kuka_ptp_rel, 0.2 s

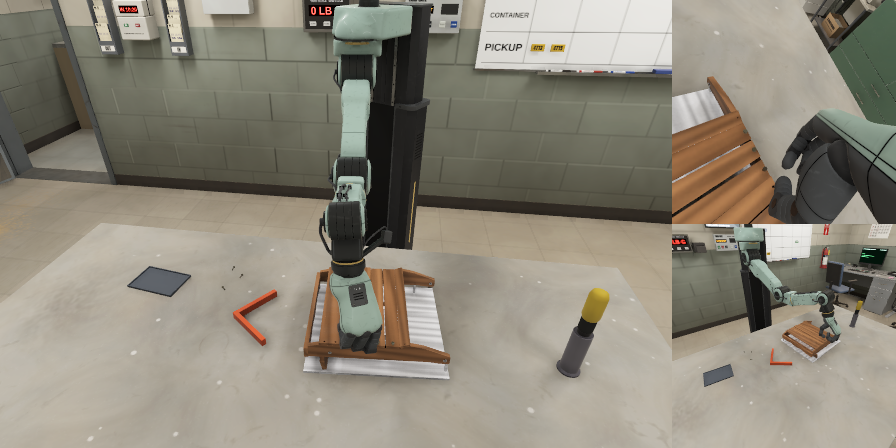R joints -36 57 51 4 -90 -25, 660 449 115, -10 -32 -94, 47 82 -33, 4, tips 22 40 129, 24 73 131, 8 52 89, -13 49 80. Torso joints 537. Base. Camera 1147 823 768, -64 -56 -53, -65 76 -1

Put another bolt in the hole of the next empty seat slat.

PTP_REL {A1 0.01, A2 -2.95, A3 5.96, A4 -0.17, A5 -1.67, A6 1.11}
GRIP(10.3)
SET_thumb({thumb_x -0.1, thumb_y -5.4, thumb_z 0.0})
SET_index({index_x -0.6, index_y 5.3, index_z -0.1})
